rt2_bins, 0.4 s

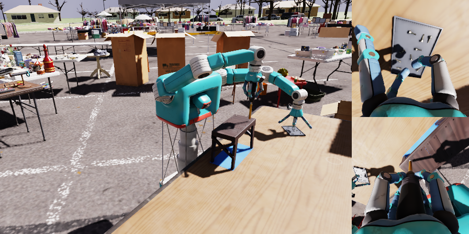R 466 -8 336, 0 -1 -100, -98 -17 0, 28, tips 0 -20 122, 20 0 123, 0 21 122, -20 0 122. L 557 425 41, 0 0 -100, -23 97 0, 11, tips 0 12 111, 92 0 112, 0 -12 111, -96 0 109. Base. Camera 1070 -1144 722, -67 64 -38, 70 71 -2

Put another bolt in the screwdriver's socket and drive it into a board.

0 128 128 132 128 128 128 230 128 128 127 128 128 128 128 128 127 128 128 127 128 128 128 128 128 128 234 128 128 128 128 128 128 128 128 128 128 128 128 128 128 128
